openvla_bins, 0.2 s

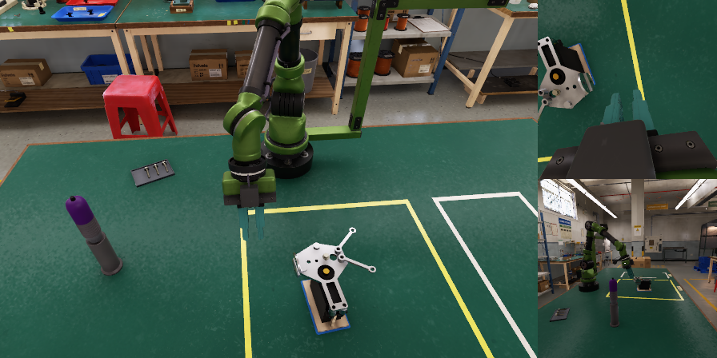R -31 103 660, 5 91 41, -100 6 -3, 19. Camera 683, 0 -73 -68

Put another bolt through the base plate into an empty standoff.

92 120 137 140 161 159 50
